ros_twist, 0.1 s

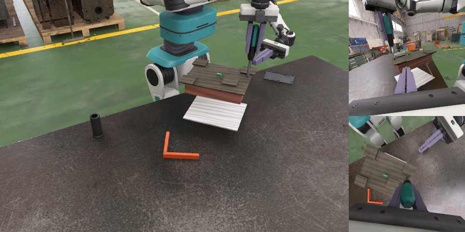R 500 -108 310, -1 0 -100, 75 67 -1, 27. L 430 41 185, 0 -99 -14, -100 0 -1, 2. Base. Camera 1111 -1067 802, -60 54 -59, 67 74 0

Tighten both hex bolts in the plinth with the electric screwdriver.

right_twist: {linear: {x: 0.001, y: 0.014, z: 0.000}, angular: {x: 0.00, y: -0.02, z: 1.89}}
right_gripper: {position: 0.017}
left_twist: {linear: {x: 0.000, y: 0.000, z: 0.000}, angular: {x: 0.00, y: 0.00, z: 0.00}}
left_gripper: {position: 0.000}
cmd_vel: {linear: {x: 0.000, y: 0.000}, angular: {z: 0.00}}
